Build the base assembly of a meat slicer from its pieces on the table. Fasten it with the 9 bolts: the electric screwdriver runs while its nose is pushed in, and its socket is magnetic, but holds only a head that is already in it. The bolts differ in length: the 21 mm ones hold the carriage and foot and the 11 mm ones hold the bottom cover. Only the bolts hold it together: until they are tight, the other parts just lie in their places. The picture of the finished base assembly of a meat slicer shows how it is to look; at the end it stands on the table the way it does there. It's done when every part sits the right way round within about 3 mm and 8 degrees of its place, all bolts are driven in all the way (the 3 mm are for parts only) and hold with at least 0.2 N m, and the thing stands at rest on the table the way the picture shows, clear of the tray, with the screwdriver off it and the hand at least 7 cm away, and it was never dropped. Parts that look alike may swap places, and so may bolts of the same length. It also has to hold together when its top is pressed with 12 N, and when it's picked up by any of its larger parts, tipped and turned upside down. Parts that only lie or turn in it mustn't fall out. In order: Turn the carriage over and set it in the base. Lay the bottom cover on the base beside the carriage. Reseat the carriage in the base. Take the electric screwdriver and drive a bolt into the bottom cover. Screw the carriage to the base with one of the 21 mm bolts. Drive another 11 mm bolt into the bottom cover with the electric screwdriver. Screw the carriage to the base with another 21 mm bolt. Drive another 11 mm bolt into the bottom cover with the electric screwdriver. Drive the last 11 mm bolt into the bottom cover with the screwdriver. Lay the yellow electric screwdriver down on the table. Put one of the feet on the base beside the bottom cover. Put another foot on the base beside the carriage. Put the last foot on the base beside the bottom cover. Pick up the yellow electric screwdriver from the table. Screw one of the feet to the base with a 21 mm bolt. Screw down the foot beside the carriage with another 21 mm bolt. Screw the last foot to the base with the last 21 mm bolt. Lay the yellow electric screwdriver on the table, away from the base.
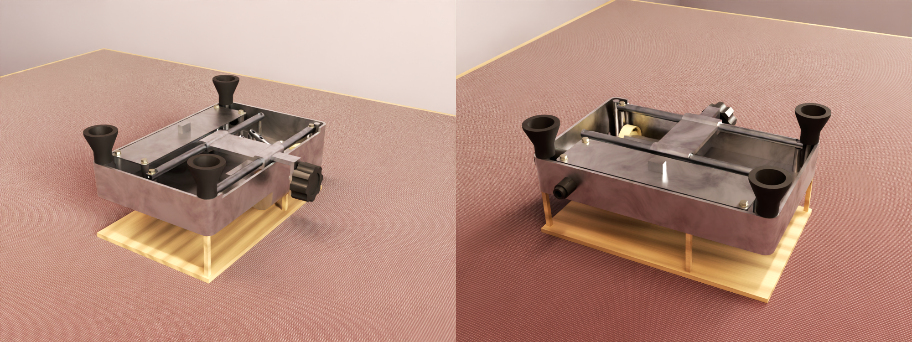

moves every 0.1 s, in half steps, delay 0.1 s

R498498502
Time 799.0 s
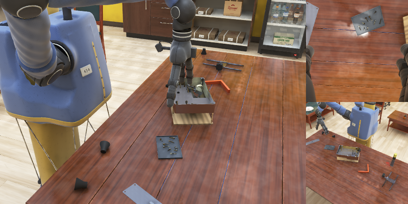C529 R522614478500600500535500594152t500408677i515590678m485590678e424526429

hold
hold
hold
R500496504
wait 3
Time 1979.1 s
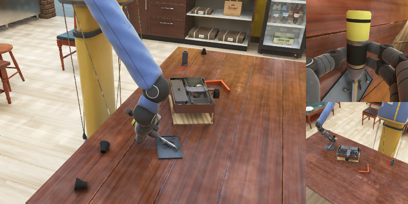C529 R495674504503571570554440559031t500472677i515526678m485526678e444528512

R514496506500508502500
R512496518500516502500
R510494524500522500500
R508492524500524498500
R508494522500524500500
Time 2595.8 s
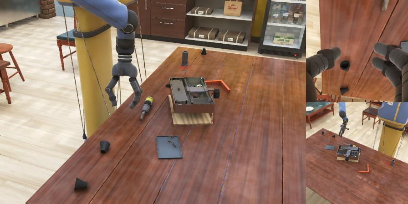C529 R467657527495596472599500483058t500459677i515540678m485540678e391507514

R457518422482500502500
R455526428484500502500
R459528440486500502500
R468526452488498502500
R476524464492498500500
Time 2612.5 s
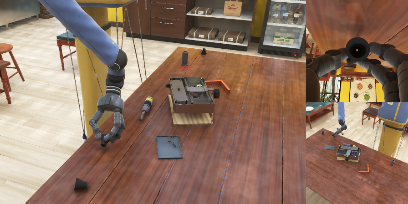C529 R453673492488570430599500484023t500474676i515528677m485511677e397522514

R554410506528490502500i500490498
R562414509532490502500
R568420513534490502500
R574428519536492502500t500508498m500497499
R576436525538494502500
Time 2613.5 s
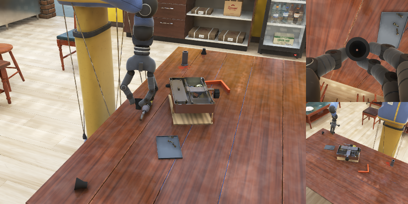C529 R488637503494598482600506500022t500474676i515528678m485510677e396507513

R572478541538508498500
R568488543538510496500
R564498543538510496500e548534496
R562506543536512494500
R560514545534514492500
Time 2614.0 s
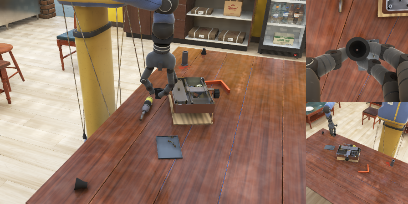C529 R507633514496598518600505495022t500474676i515528678m485510677e408516511

R554526550534516490500
R548532548530516490500t500508498
R536536540524512492500
R526536532518508494500
R514536520510506496500
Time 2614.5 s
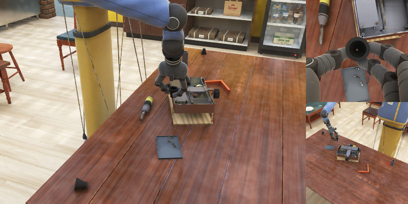C529 R522640526507589544599501483022t500474676i515528678m485510677e416526511

R506534510
R500520502
hold
hold
hold
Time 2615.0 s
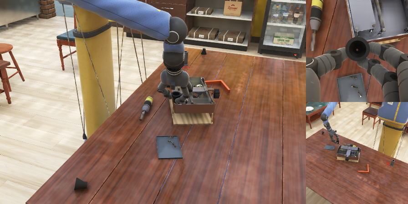C529 R524648528509587548598500481022t500474676i515528678m485510677e418530512

hold
hold
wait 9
R502502514498500500500
R508512532494500500500
R510516542492500502500
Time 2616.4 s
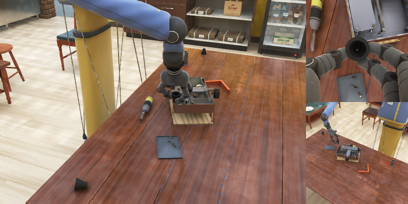C529 R524648529510588547598500481022t500474676i515528678m485510677e417530512

R508514540492500502500i500489497
R506512528
R502512516498500500500
R498508506t500509497
hold
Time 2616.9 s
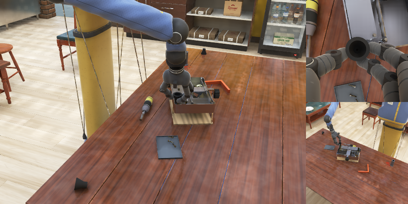C529 R527653536508590543598500481022t500474676i515528678m485510677e419533513

R498498502
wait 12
Rm500498499
hold
R498498504m500498500
R500500506
R500500506
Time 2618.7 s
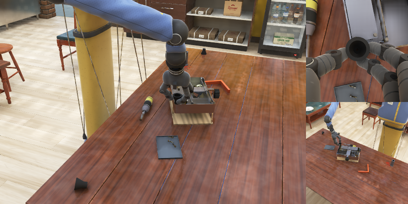C529 R526654537508590543598500481022t500474676i515528678m485510677e419533513

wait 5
Ri500490497
Rt500504499i500495499m500499500
Rt500499500i500500501m500501500
Rt500498500i500502500m500502500
Rt500497500i500503500m500503500
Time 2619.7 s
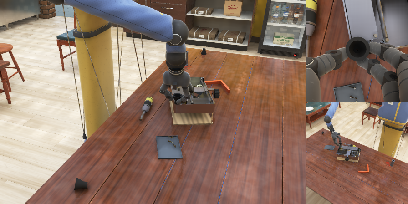C529 R526654537508590543598500481023t500474676i515529678m485510678e419534513

Rt500496500i500504499m500504500
Rt500492500i500508500m500514500
Rt500490500i500510500m500524500
Rt500493500i500506500m500521500
Ri500501500m500514500
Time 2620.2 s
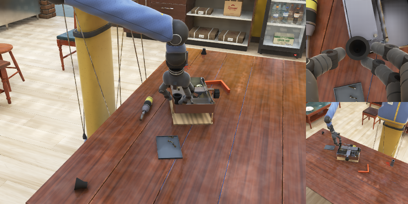C529 R526654537508590543598500481041t500465676i515536678m485522678e419534513

Ri500498500
hold
hold
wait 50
R500492508504500498500
R500486516510500496500
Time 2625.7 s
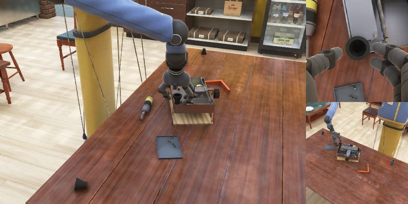C529 R526654537508590543598500481052t500462676i515537678m485536678e419534513

R498486512
R498492506
hold
hold
hold
hold
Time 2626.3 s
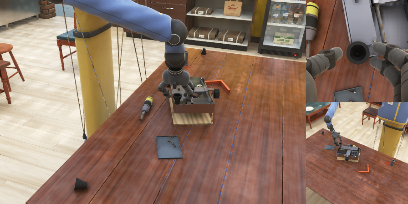C529 R527652539510588547598499481052t500462676i515537678m485536678e418533513

Rt500502500i500498500m500497500
Rt500504500i500495500m500495500
Rt500504500
Rt500504500i500495500m500495500
Rt500504500i500495500m500495500
Rt500504500i500495500m500495500
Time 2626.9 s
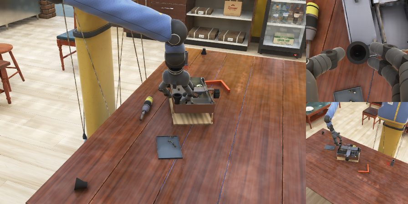C529 R527652539510588547598499481042t500467676i515532678m485531678e418533513

Rt500504500i500495500m500495500
Rt500504500i500495500m500495500
Rt500499500i500501500m500495500
Ri500501500m500495500
Rm500495500
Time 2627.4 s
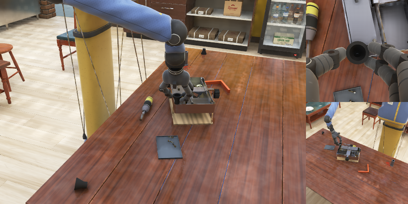C529 R527652539510588547598499481034t500469677i515529678m485524678e418533513

Rm500499500
Rt500504499i500497499m500498499
Rt500508498i500494498m500496498
Rt500511498i500492498m500493498
Rt500509498m500493498
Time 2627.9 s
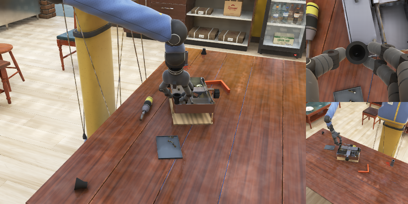C529 R527652539510588547598499481032t500470676i515528678m485521678e418533513

Ri500492499m500493498
Rt500509497i500492498m500492497
Rt500509498m500492498
Ri500492498
R500494504
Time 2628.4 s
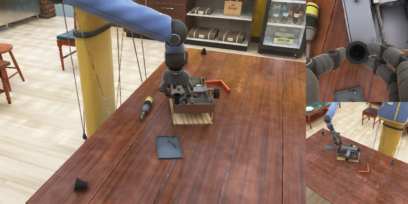C529 R527652539510588547598499481031t500471676i515527678m485521678e418533513

R500490504
R500490500
R500492498502500498500
R500494500
hold
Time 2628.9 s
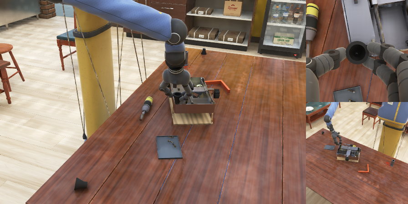C529 R527651538511587548598499481031t500471676i515527678m485521678e418533513

hold
hold
hold
R498496502
hold
hold
Rm500493498
Rt500509497
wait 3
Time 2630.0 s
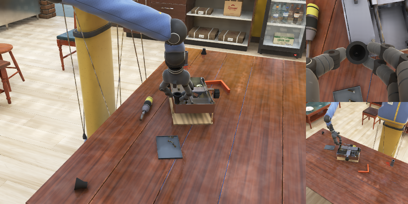C529 R527651538511587548598499481031t500471676i515528678m485521678e418533513

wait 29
R498500502
R498502500
R500502500
R500502500
hold
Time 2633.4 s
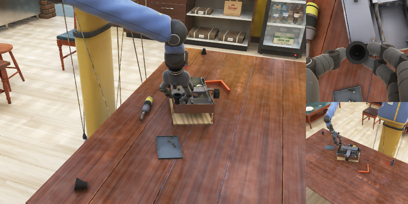C529 R527652538511587548598499481031t500471676i515528678m485521678e418533513

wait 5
Rt500505499i500495499m500496499
Rt500501500i500499500m500499500
Rt500499500i500501500m500501500
Rt500498500i500503500m500503500
Rt500497500i500504500m500504500
Rt500494500i500506500m500509500
Rt500492500i500507500m500513500
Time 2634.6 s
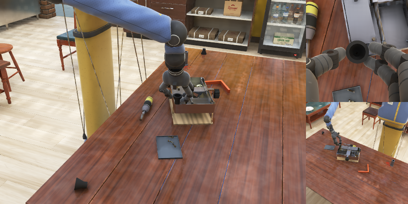C529 R527652538511587548598499481037t500468677i515531678m485524678e418533513

Rt500496500i500505500
Rt500498500
hold
hold
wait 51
R500490502
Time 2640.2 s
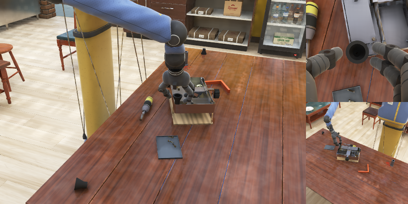C529 R527652538511587548598499481052t500462677i515537678m485536678e418533513

R500472502
R498456498
R496448492
R496450488
R496454492
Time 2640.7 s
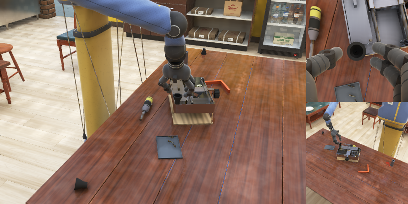C529 R527643536511587548598498480052t500462677i515537678m485536678e416530512

R498466498
R500482502
hold
hold
hold
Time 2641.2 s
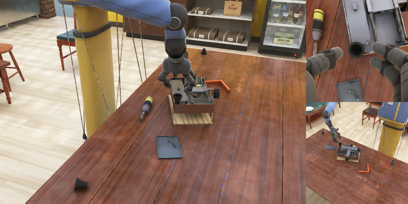C529 R527638535511587548598499481052t500462677i515537678m485536678e415527512

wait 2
B500499500
B500494500
R498496502 B500485500
B499477500
B499472500
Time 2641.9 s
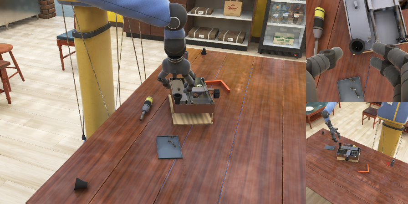C529 R525638532511587548598499481052t500462677i515537678m485536678e414527509

B499470500
B499472500
B499479500
B500488499
hold
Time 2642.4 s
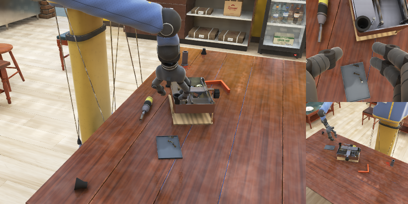C529 R519638518511587548598499480052t500462677i515537678m485536678e409527496

hold
hold
hold
hold
hold
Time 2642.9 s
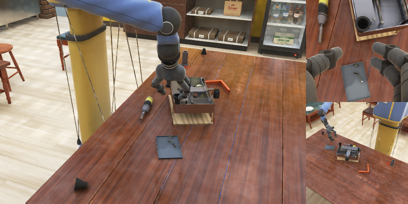C529 R520638518511587548598499480052t500462677i515537678m485536678e408527495

hold
hold
hold
hold
hold
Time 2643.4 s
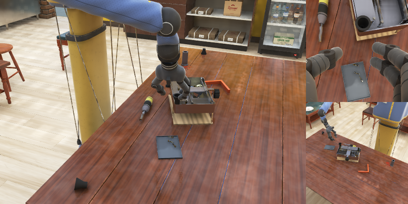C529 R520638518511587548598499480052t500462677i515537678m485536678e408527495

hold
hold
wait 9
R488496494498496496500
R476498482494488490500t500499500m500501500
R458496468492482486500
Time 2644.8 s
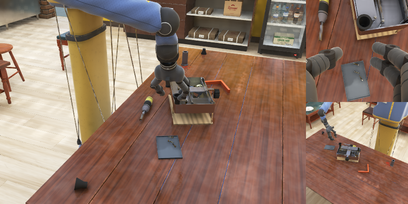C529 R518638517511587547598496483052t500462677i515537678m485537678e407526495

R444496460490476482500i500501500
R438496453488474478500
R438498451486472478500t500499500
R438500451486472480500
R440504453486472480500i500501500m500501500
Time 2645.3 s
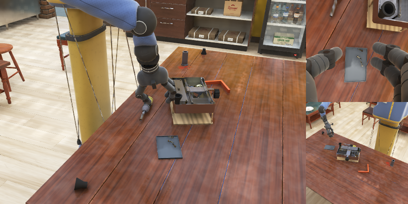C529 R503638504517590541597478508054t500461677i515537678m485537678e394514495

R440506451484472480500
R440504451484472480500t500499500
R440506453484472480500m500501500
R442508452484470480500t500499500i500501500m500501500
R440510453484472482500
